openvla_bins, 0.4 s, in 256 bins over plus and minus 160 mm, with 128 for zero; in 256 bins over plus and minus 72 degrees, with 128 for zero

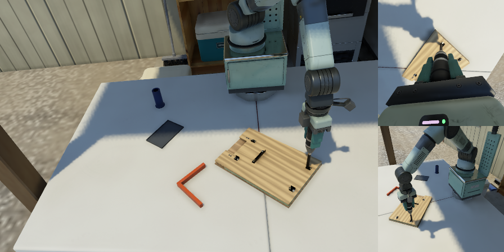R 391 43 957, 16 72 67, 13 66 -74, 36. Camera 1654, -16 -73 -67

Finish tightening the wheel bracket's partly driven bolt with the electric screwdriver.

129 130 132 128 128 128 0
